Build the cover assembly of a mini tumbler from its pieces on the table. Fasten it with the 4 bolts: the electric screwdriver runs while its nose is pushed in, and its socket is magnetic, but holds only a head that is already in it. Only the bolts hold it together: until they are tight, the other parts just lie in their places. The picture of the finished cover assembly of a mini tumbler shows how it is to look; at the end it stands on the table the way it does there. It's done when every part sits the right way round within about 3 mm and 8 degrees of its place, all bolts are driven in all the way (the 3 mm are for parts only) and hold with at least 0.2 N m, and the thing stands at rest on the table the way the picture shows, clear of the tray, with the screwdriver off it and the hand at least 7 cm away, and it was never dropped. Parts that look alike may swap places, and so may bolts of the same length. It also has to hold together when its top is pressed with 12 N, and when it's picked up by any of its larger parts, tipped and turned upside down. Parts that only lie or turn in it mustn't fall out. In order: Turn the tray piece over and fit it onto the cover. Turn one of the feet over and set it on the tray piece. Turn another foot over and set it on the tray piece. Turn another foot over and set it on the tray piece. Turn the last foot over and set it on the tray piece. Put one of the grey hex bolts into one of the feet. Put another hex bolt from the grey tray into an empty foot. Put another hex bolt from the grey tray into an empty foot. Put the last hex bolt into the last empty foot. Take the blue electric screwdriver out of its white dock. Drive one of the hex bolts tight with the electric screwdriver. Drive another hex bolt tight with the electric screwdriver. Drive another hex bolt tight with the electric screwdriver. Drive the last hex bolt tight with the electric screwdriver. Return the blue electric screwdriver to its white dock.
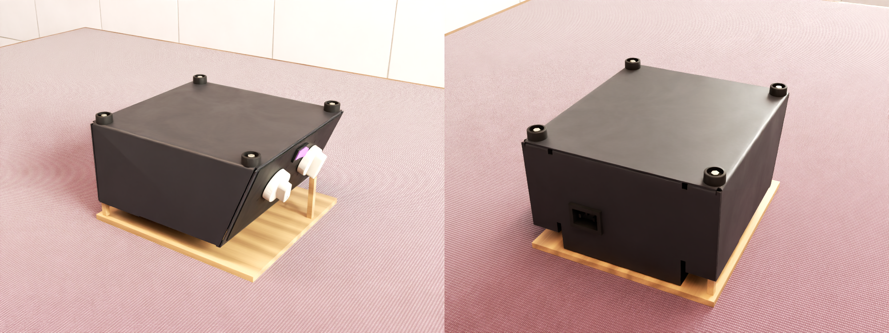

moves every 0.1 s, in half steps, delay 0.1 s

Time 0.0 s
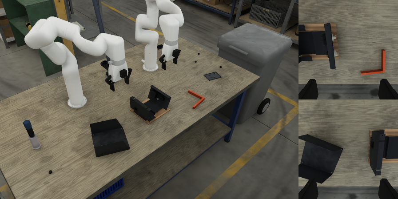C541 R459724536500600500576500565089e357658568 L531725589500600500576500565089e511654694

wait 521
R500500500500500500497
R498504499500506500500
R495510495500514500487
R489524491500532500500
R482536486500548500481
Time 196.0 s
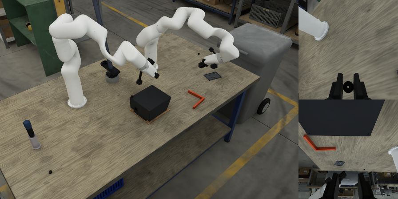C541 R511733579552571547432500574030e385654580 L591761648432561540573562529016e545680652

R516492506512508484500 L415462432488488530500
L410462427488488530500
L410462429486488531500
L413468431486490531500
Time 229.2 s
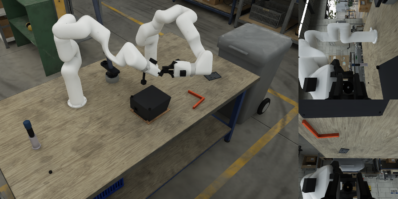C541 R517733583558565550435500576026e389654581 L524732589400502499502600499016e532671652

R505498503
hold
hold
hold
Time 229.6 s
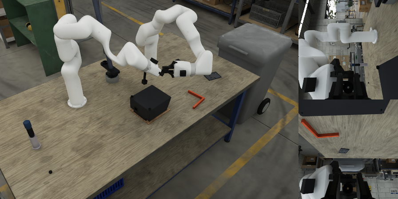C541 R517733583558565550435501576026e390654581 L524732589400502499502600499016e532671652

R500500500500500500486
hold
hold
hold
R500500500
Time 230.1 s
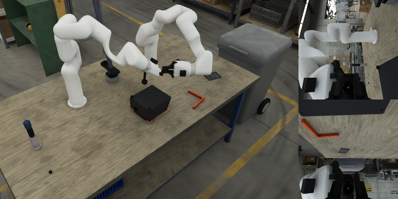C541 R518733583558565550435501576016e390654581 L524732589400502499502600499016e532671652

hold
R500500500502500499494
hold
hold
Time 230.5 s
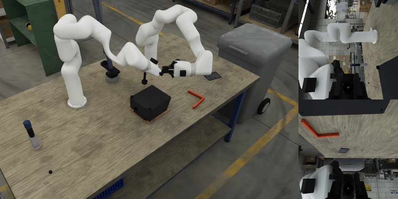C541 R518733583558564550435500576016e390654581 L524732589400502499502600500016e532671652

L500500500498500501500
hold
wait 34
L500500500500500500515
L500500500500500500510
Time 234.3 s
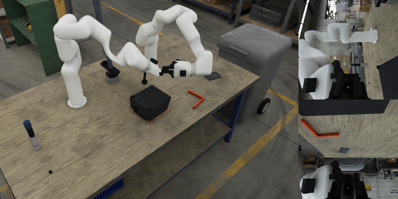C541 R518733583558564550435500576016e390654581 L524732589400501499501600499016e532671652

hold
hold
hold
R497500497 L505500503
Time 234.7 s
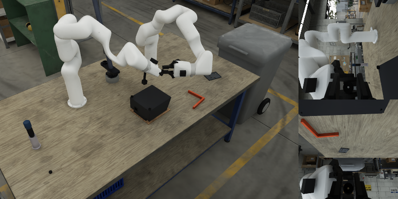C541 R518733583558564550435500576016e390654581 L524732589400501499501600499026e532671652

R492500494498500501500 L510500508
R485502490495498505500 L522498513502502493500
R481506491491492511500 L533494516508504485500
R479516498482482519500 L548488518513506472500
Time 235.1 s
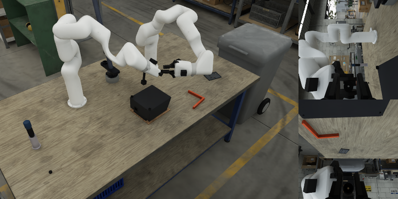C541 R515733582555568549433500574016e389654581 L528731592400506500506600501026e533671653

R478526510472472528500 L564484520520510459500
R481534520462464535500 L571478518525514446500
R484536525454460537500 L575478517529516438500
R486538525448460537500 L577478516528516434500
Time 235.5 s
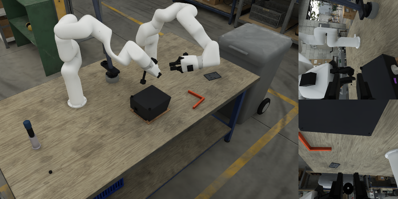C541 R511739584533585542420501560016e394655581 L539728595406532509534593514026e531669655

R486538525445460534500 L581478517527516431500
R487536522444460530500 L578474514525518431500
R490536524441458526500e547514527 L582472513524518429500
R492534523439458521500 L582474513522518428500
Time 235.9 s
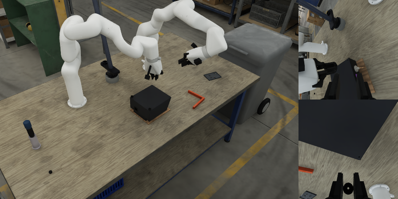C541 R508747589503600506405501532016e403658584 L558722600436571530577559525026e528668653

R491534521438458517500 L582474513520518428500
R491532521437460511500 L576472512516518431500
R492534525436458507500 L571474510516516438500
R492530525439462504500 L554478506510512452500
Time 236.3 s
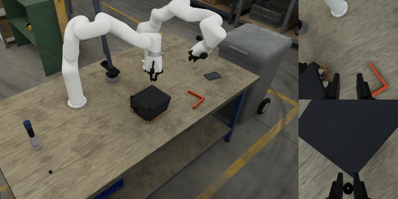C541 R507753592499595469400501507016e408660591 L572718603472585544596520522026e523667652

R493528521446466500500 L536486505508510467500
R495520518458472499500 L522490504503506481500
R495516512470480498500
R496508507483488498500
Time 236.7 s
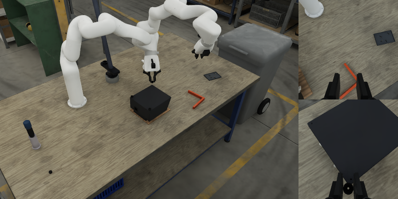C541 R505757595510580440401500484016e411662596 L578715604492587549598500517026e520665654

hold
hold
hold
hold
hold
